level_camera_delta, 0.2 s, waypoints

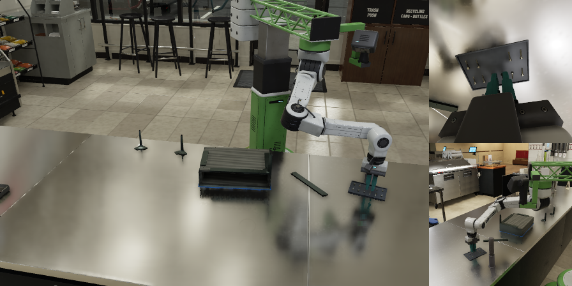R 651 931 1423, 0 100 0, 89 -1 -46, 11. Base. Camera 965, 0 45 89, 100 1 0

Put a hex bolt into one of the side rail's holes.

R502507497500497500500 B500500500
